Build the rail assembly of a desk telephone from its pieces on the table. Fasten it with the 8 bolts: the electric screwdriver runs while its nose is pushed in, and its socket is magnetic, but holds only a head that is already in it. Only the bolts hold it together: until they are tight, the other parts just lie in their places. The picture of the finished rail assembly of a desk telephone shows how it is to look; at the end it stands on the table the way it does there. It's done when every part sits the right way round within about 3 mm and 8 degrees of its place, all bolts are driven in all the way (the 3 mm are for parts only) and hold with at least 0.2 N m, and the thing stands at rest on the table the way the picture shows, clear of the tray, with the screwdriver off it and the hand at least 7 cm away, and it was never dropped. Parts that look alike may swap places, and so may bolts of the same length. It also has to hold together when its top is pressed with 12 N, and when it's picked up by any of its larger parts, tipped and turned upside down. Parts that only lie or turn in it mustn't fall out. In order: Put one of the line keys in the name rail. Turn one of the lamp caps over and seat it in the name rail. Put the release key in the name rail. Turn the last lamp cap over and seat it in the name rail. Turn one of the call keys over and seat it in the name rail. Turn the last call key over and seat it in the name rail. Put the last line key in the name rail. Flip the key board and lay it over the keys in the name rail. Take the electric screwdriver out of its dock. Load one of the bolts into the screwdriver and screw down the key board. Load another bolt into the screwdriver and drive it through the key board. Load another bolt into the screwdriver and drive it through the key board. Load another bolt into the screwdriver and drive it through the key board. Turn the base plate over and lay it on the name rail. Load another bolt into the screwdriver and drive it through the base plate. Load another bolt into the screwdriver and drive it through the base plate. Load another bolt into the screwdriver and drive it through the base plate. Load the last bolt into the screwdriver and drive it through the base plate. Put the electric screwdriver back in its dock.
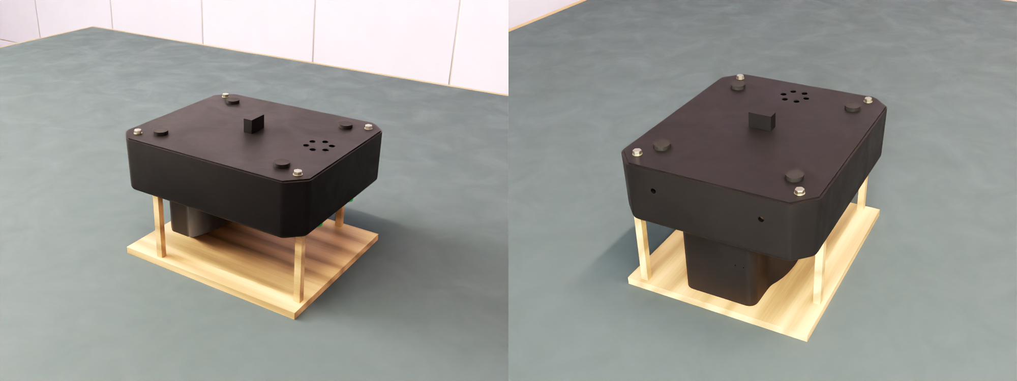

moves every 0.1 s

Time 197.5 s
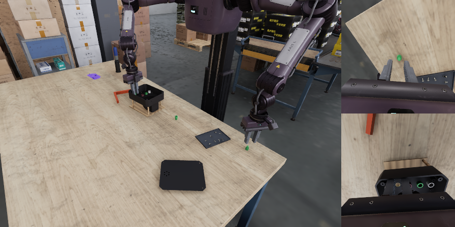C534 R447637514507600495567499574013e441519575 L591645416501600501401501484027e626513438

R500503501
hold
hold
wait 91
L500501501
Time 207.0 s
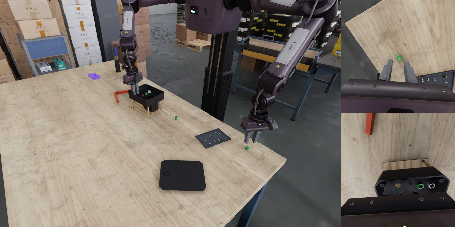C534 R447638514507600495567499574013e441520574 L591645416501600501401501484027e626513438

L499503502
L499507502
L499511502
L499513502
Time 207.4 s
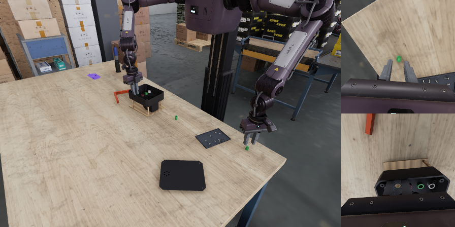C534 R447638514507600495567499574013e441520574 L590649416501600501401501484027e625516438

L499512502
L500509501
L500505501
hold
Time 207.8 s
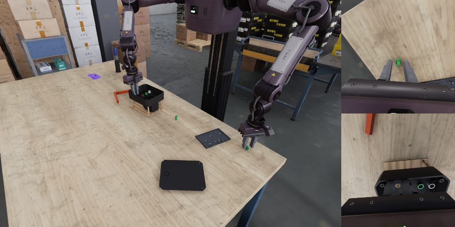C534 R447638514507600495567499574013e441520574 L590653416501600501401501484027e622519437

L500500501
L500499501500500500473
L500499501
hold
hold
